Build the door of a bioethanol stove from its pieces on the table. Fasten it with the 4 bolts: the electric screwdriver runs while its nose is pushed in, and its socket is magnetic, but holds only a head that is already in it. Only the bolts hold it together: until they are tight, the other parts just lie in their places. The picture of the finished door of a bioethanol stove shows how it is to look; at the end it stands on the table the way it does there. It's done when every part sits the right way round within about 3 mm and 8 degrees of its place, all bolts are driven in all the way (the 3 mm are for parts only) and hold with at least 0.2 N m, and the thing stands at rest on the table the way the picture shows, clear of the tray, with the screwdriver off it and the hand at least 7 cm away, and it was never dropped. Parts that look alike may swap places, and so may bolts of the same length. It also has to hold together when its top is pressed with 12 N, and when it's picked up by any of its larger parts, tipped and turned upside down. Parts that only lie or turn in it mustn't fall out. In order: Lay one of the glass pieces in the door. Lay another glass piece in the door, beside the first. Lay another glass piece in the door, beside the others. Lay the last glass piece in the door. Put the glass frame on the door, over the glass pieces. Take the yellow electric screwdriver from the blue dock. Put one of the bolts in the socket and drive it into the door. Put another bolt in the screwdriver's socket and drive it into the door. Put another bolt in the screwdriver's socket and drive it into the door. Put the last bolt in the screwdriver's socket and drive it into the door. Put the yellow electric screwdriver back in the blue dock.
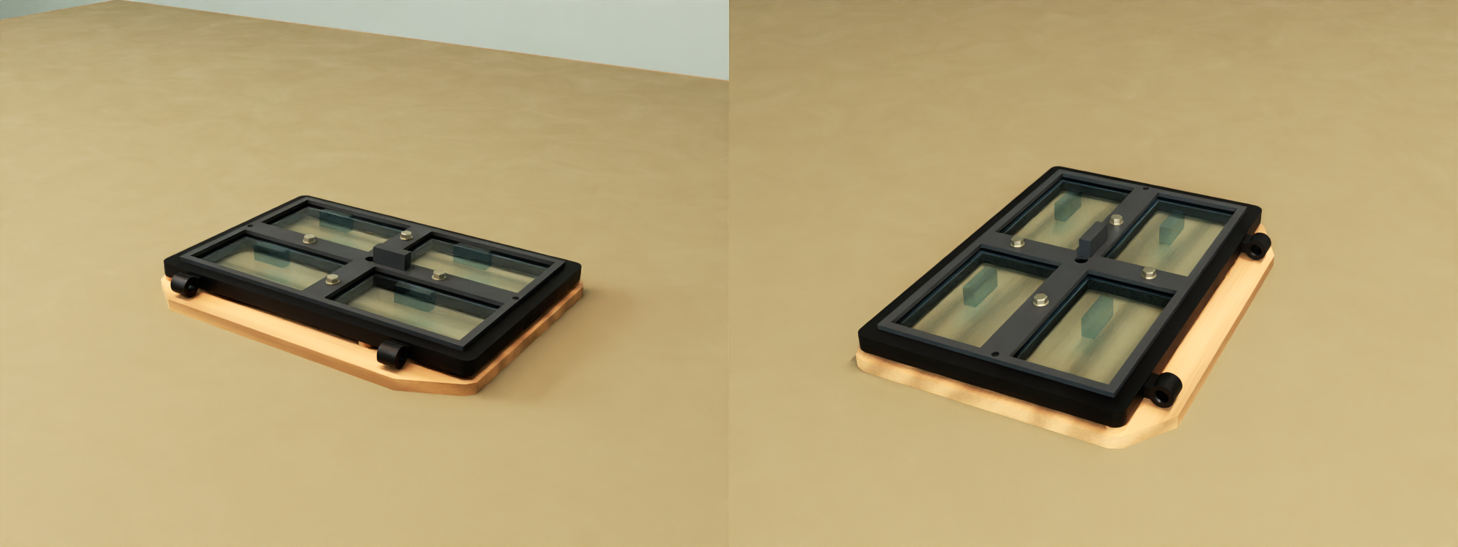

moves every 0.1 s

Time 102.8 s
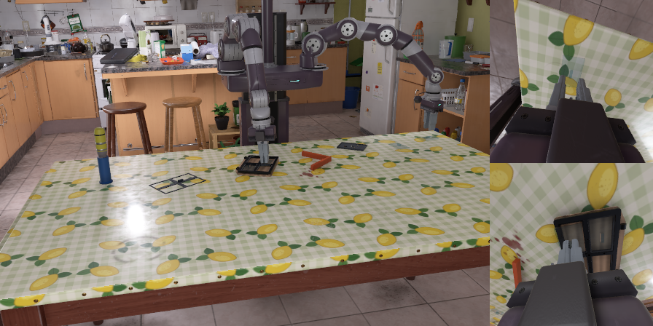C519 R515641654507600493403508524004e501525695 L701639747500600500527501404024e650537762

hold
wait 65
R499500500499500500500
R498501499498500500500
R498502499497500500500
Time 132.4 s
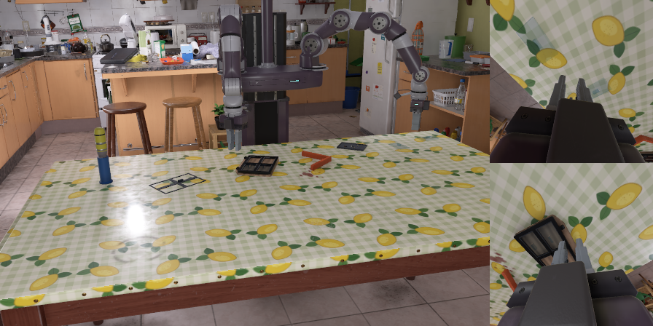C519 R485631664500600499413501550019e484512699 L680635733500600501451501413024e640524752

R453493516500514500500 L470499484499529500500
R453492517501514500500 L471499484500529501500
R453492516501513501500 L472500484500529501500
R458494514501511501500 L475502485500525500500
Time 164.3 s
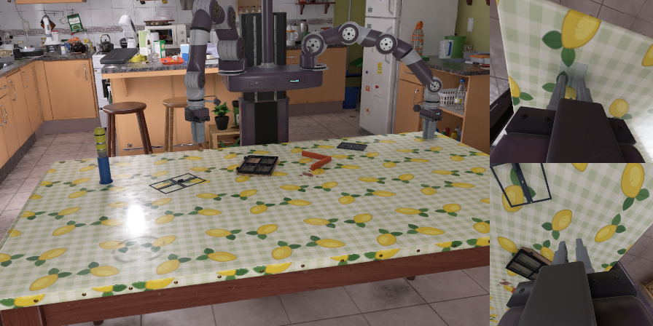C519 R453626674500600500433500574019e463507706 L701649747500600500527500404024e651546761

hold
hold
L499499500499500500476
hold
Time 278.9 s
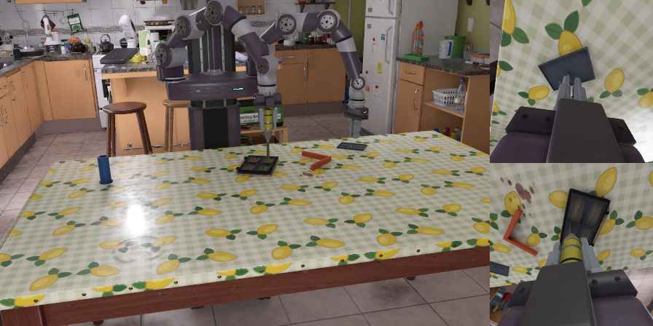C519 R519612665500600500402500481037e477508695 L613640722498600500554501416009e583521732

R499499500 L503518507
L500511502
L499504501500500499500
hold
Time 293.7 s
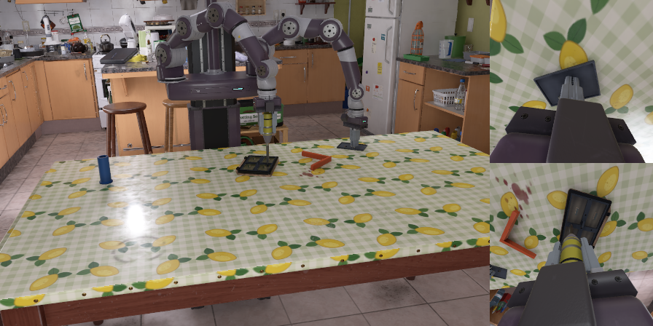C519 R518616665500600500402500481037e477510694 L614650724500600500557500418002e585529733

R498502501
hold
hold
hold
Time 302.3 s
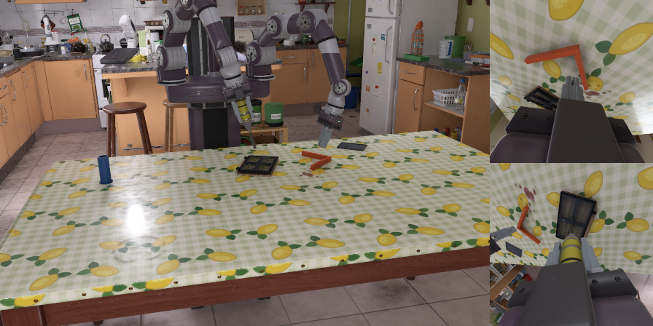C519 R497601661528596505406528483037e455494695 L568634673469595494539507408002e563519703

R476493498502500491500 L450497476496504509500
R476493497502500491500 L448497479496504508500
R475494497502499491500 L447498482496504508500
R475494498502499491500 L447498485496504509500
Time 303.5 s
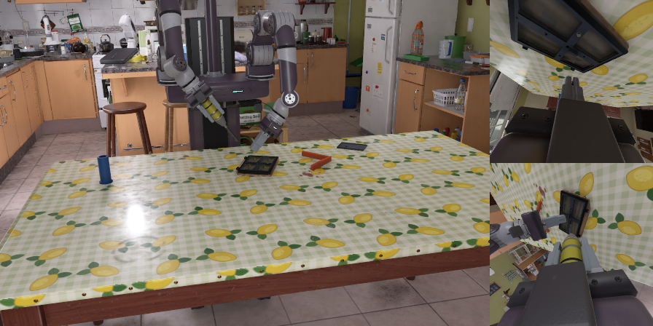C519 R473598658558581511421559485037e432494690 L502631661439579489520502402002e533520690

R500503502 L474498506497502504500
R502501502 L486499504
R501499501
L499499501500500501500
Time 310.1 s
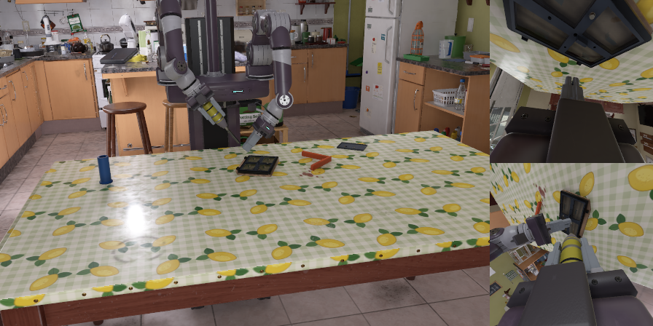C519 R474601658558580511421559485037e432496689 L497631662437576488519500402002e529521690

R505506502
R504505502
R503503502 L500498501
hold
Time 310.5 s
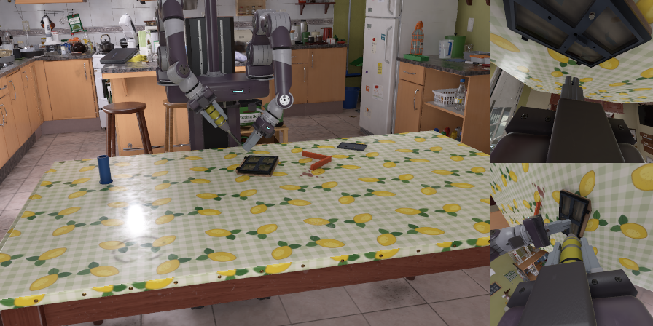C519 R476603658558580511421559485037e433498687 L497630662436576488519500402002e529521690

R500499501
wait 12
R500498501
R501498500
R502499500497496499500
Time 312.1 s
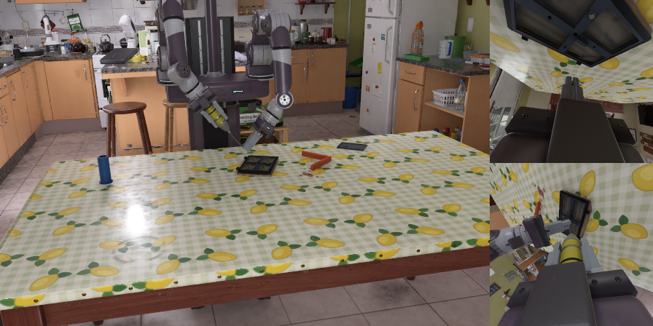C519 R477603658558580511421559485037e434498687 L497630662436576488519500402002e529521690

R501499500493490499500
R501499501490486498500
R501499502488485498500
R501500503488485498500
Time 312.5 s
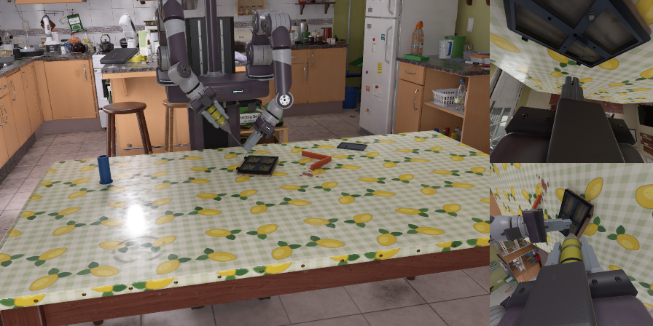C519 R477603658558581511427558463037e434498688 L497631662437577488519501402002e529521690

R500500503489485497500
R499500502489485497500
R499500500489485498500
R500500500489485498500
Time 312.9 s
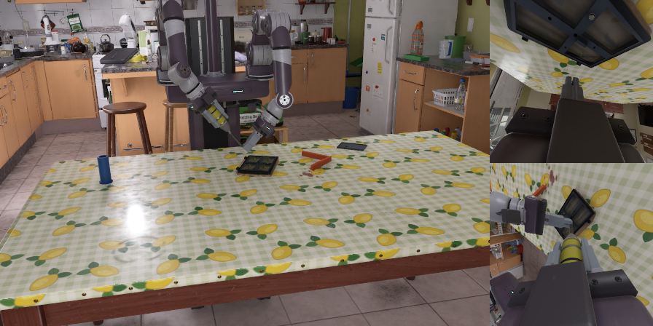C519 R477604658559580511440552439037e434499689 L497631662437577488519500402002e529521690

R501499501489485498500
R501498502489485498500 L500499501
R501498503489485498500
R501499503489485498500
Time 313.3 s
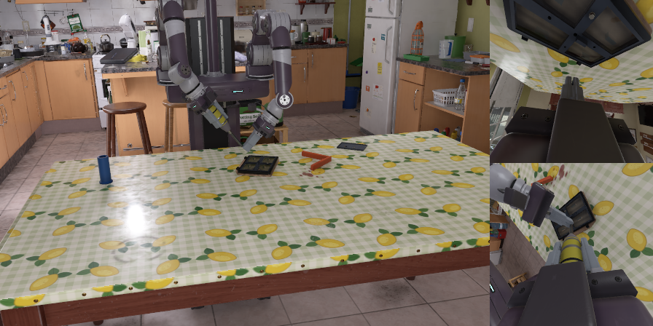C519 R477604658559580511458541419037e434500690 L497631662437576488519500402002e529521690

R500501502489485498500
R500501501489484498500
R500501500489485498500
R501500500495493499500
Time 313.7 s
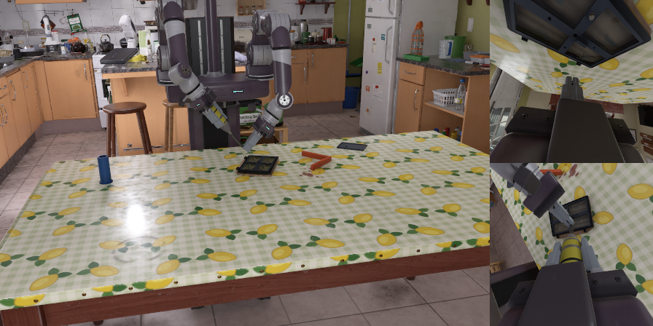C519 R477604658559580511480528406037e433501690 L497631662437577488519500402001e529521690

R502499501504505501500
R501499502509513502500
R500500503511516502500
R500500502512516502500
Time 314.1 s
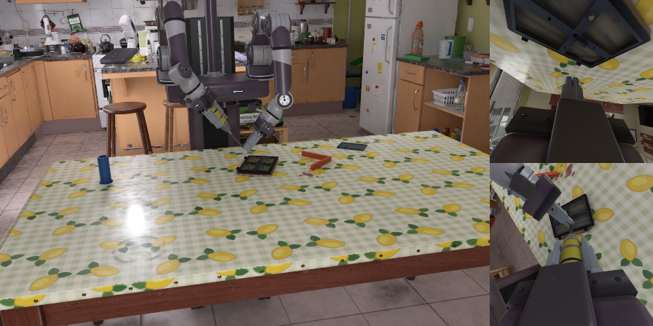C519 R477604658559580510466536413037e434500690 L497631662437577488519501402001e529521690

R499501501512516502500
R500500500512516502500
R501500500512516502500
R502499501511515502500
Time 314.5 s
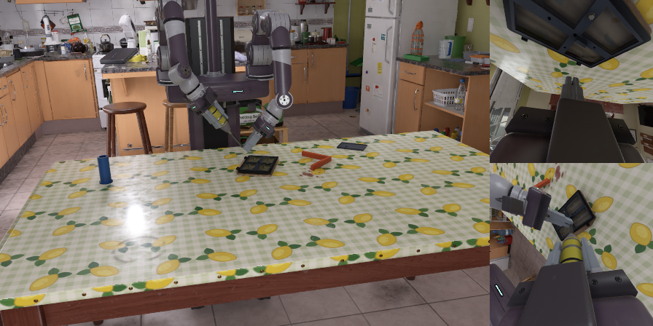C519 R477604658559580511447548430037e434500689 L497631662437577488519500402002e529521690

R502499503511516502500
R501499503511516502500
R499500502512516502500
R499500501512515502500
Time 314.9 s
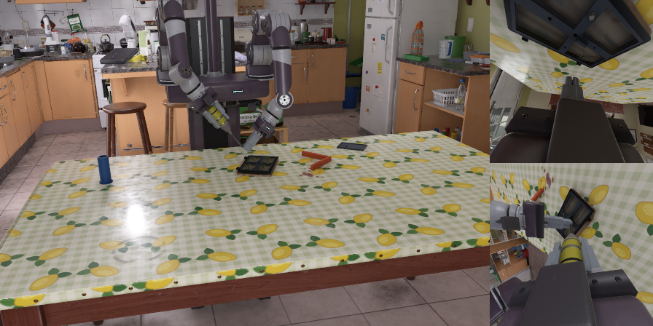C519 R477604658558580510431556453037e434499688 L497631662437577488519500402001e529521690

R500500501512515502500
R501500501511515502500
R501500502511515502500
R501500502509512501500
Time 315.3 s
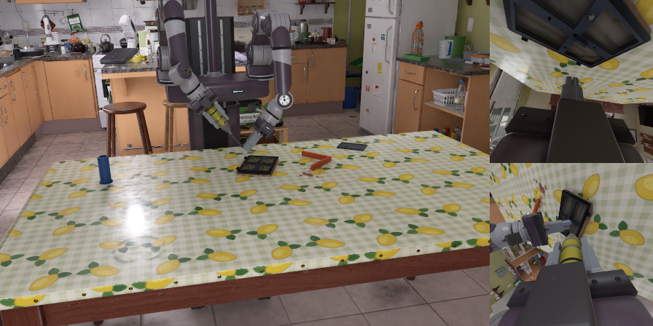C519 R477604658558581511422559479037e434499687 L497631662437577488519501402001e529521690

hold
R500499501501501500500
hold
hold
Re499506506
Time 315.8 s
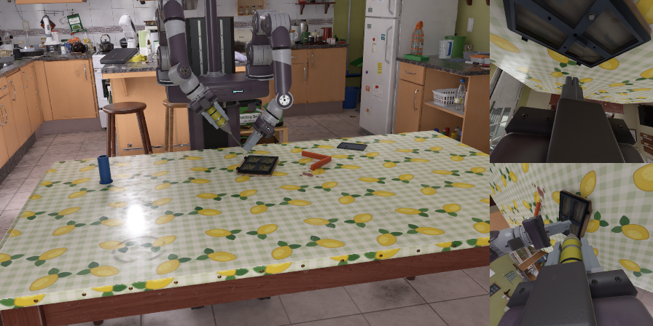C519 R477604658558580511421559486037e434499687 L497631662437577488519500402001e529521690

hold
hold
hold
hold
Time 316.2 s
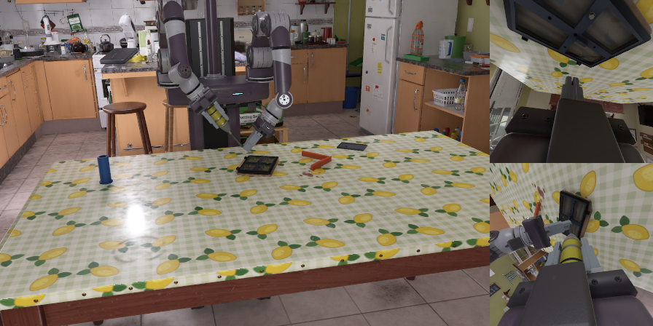C519 R477604658558580511421559485037e434500689 L497631662437577488519500402001e529521691

hold
hold
hold
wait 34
L499500501500500500514
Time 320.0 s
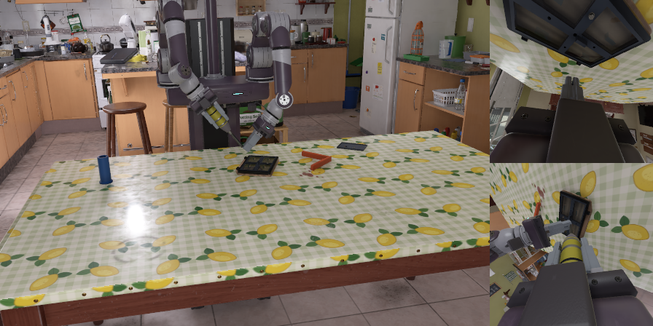C519 R477604658558580511421559485037e434500689 L497631662437577488519500402002e529521691

hold
hold
L500499502
hold
R500498501
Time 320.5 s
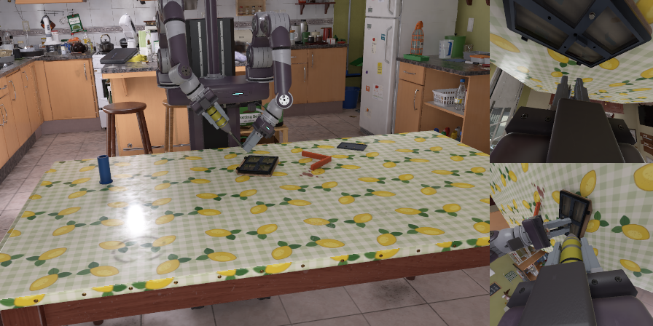C519 R477604658558580511421559485037e434500689 L497631662437577488519500402016e529521691

hold
hold
hold
hold
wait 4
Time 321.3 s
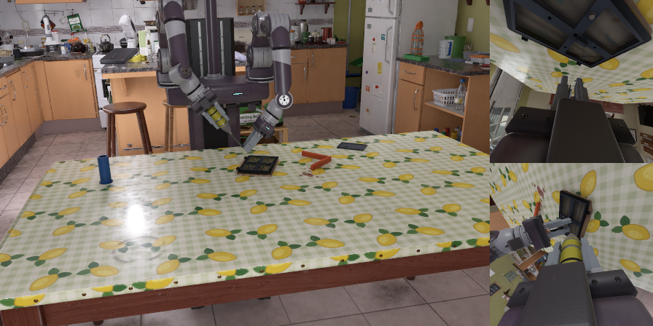C519 R478604658558580511421559485037e434500689 L497631662437577488519501402016e529521691

hold
hold
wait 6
R499498501 L500498501
R497494500 L503495501
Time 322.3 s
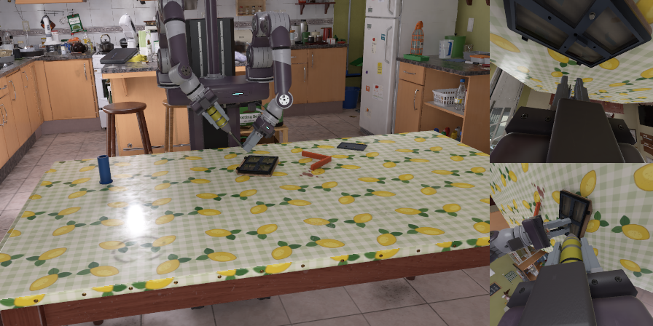C519 R477604658558580511421559485037e434500689 L497630662437577488519501402016e529521691

R495491500500500501500 L507492502
R500489503499500506500 L515490502
R510490507498500512500 L523489501500500498500
R524497512497500519500 L535491501500500496500
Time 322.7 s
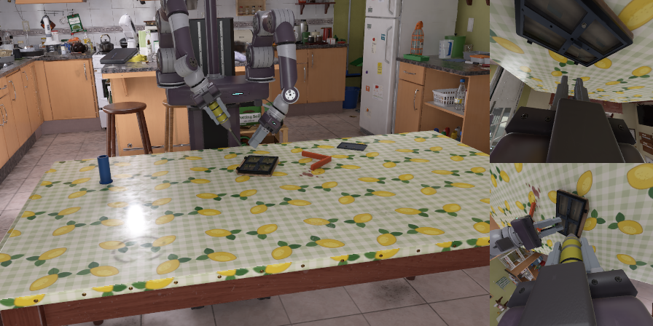C519 R479601660547588509414548485037e436496693 L505626662438578488519500402016e533518693

R534503515496499524500 L546496500501500494500
R540506516495499525500 L551500500501501493500
R541508515494500524500 L551502502501501492494
R534512513495501520500 L551503506502500491500
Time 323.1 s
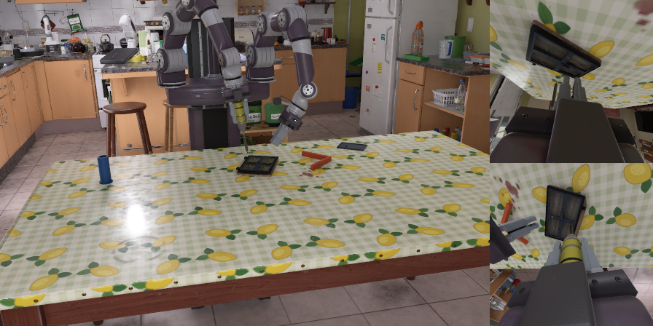C519 R496605666511599503402511481036e455495698 L527626663446583490518499402009e543516696

R525515510496501515500 L551504509502500491500
R513515506498500508500 L549504511501501491500
R504513503499500503500 L549504514502501490500
R499506501 L549504517502501490500
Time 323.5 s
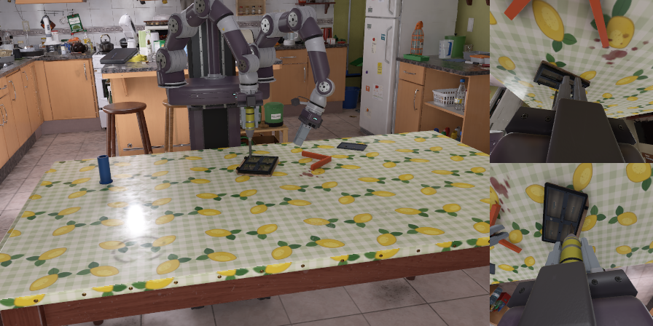C519 R502612668500600500402500481037e466502698 L548628668457590492517499402009e552516700

R498501501 L548505519502500490500
L548505522501500491500
L546505525501501491500
R499498501 L544504527502501490500
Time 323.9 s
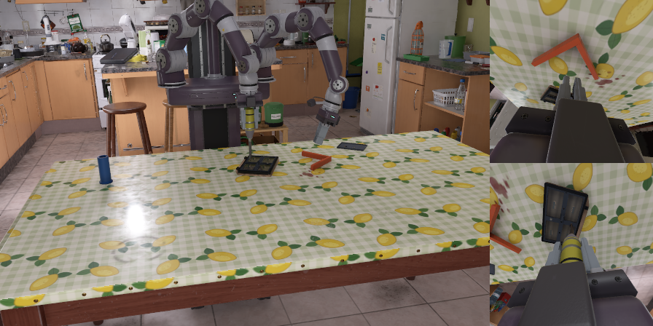C519 R502612668500600500402500481037e466502698 L569631678468594493517499401009e561517706

L542503529502501490500
L540503532502501491500
L538504535502500491500
L537504537502500491500
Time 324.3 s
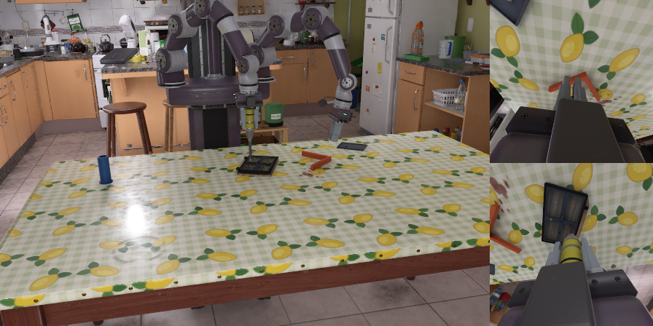C519 R502612668500600500402500481037e466502698 L586633692480598495516499401009e568517714

L535503539502501491500
L532503541502501491500
L529505542502500491500
L526507542502500492500
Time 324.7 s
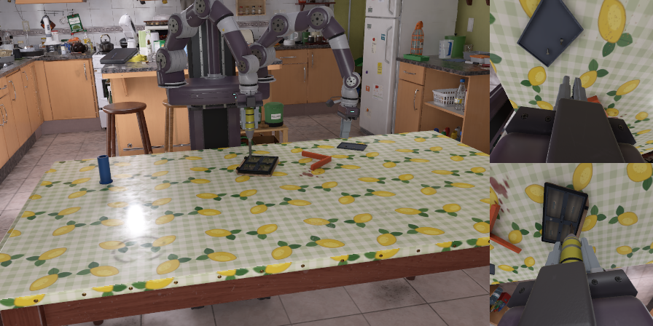C519 R502612668500600500402500481037e466502698 L600635709491600497516499401009e574517724

L523510542502501492500
L518516536502501493500
L512520527502500495500
L507519515
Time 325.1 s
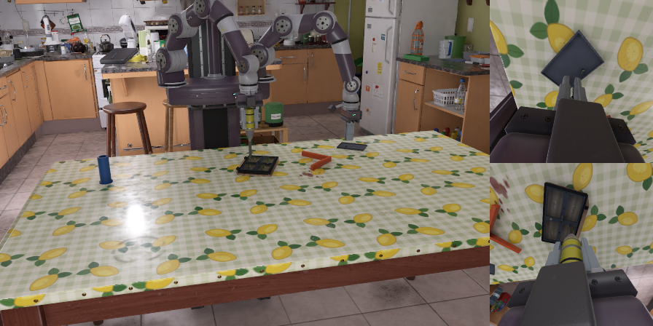C519 R502612668500600500402500482037e466502698 L607643722499600499515500401009e579521732

L502516506
L499509502
hold
L498499501500500499500
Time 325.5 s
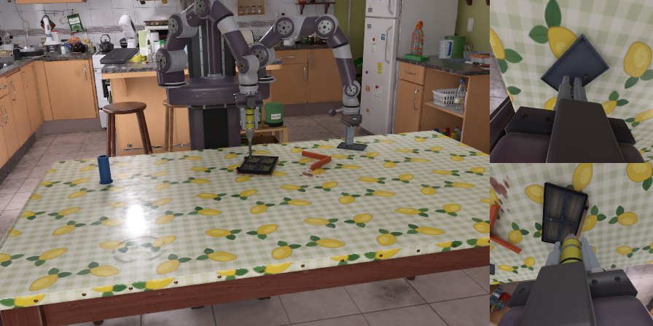C519 R502612668500600500402500482037e466502698 L607646723499600500515500401009e580525732

L499499500
hold
hold
L499499501
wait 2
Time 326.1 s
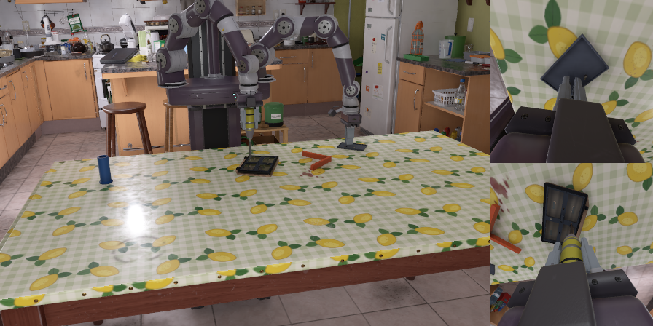C519 R502612668500600500402500482037e466502698 L607646723500600500515500401009e580525732

hold
hold
hold
hold
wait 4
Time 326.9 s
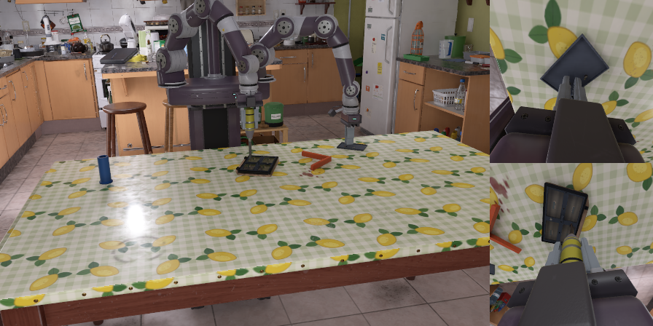C519 R502612668500600500402500482037e466502698 L607646723500600500515500401009e580525732

hold
hold
hold
hold
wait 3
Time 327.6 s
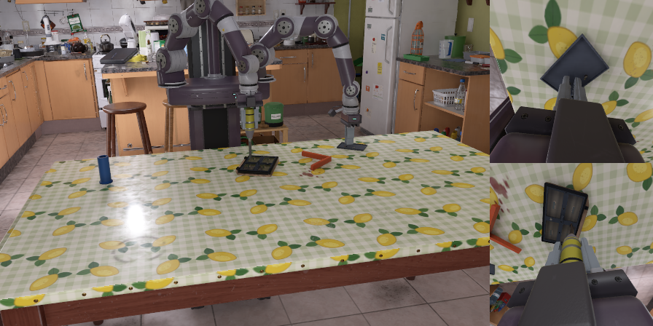C519 R502612668500600500402500482037e466502698 L607646723500600500515500401009e580525732

hold
hold
hold
hold
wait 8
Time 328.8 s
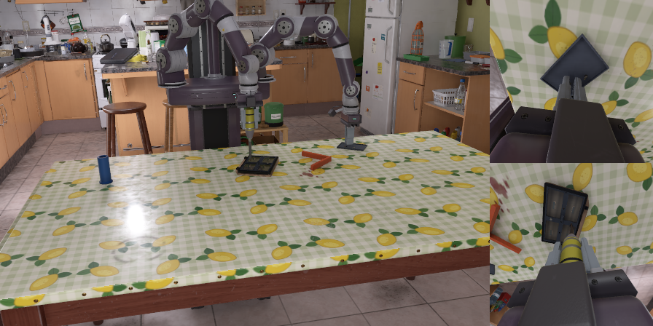C519 R502612668500600500402500482037e466502698 L607646723500600500515500401009e580525732

hold
hold
hold
hold
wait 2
